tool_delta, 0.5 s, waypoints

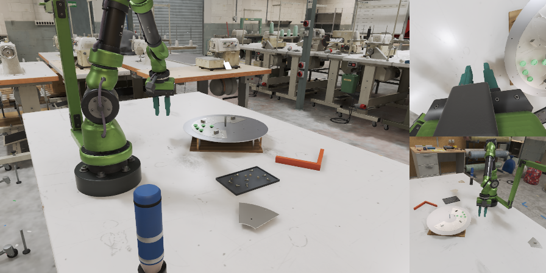R -150 297 1046, 1 98 21, 100 0 -3, 28. Camera 401, 0 35 94, 100 -1 0

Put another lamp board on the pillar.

R555355516514500435500
